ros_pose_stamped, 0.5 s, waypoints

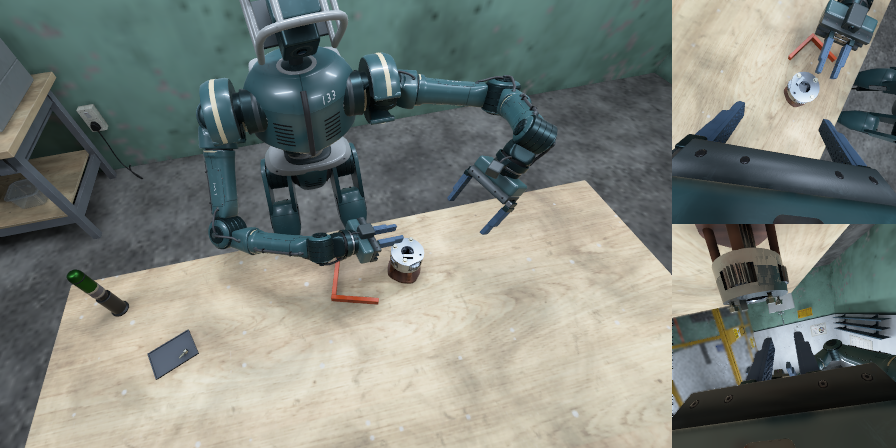R 391 167 165, -14 96 -24, -99 -15 -1, 29. L 443 321 269, 13 -48 -87, -97 -26 0, 104. Base. Camera 873 -53 907, -59 8 -80, 21 98 -5
right_pose: {position: {x: 0.3915, y: 0.1671, z: 0.1646}, orientation: {x: -0.599, y: 0.510, z: 0.464, w: 0.406}}
right_gripper: {position: 0.0285}
left_pose: {position: {x: 0.4426, y: 0.3208, z: 0.2689}, orientation: {x: 0.767, y: -0.587, z: 0.207, w: 0.156}}
left_gripper: {position: 0.1043}
base: {forward: 0.0000, left: 0.0000, turn_left: 0.000}

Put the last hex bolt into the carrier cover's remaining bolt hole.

right_pose: {position: {x: 0.4270, y: -0.0131, z: 0.1398}, orientation: {x: -0.717, y: 0.534, z: 0.322, w: 0.313}}
right_gripper: {position: 0.0324}
left_pose: {position: {x: 0.4427, y: 0.3206, z: 0.2689}, orientation: {x: 0.767, y: -0.587, z: 0.206, w: 0.156}}
base: {forward: 0.0000, left: 0.0001, turn_left: 0.000}
